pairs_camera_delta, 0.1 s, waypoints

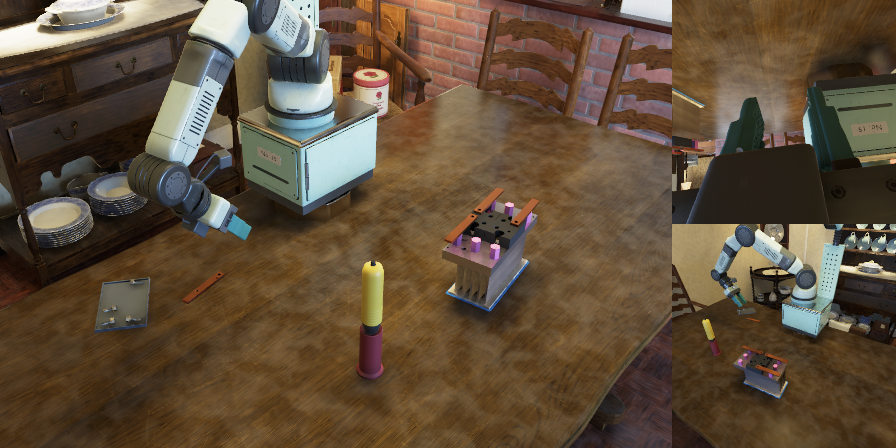R -189 6 1241, 38 34 86, -82 -29 48, 38. Camera 877, 0 -84 -55

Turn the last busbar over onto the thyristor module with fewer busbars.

position x=-22 y=+10 z=+18 rotation rx=-1.8 ry=+2.1 rz=-0.5
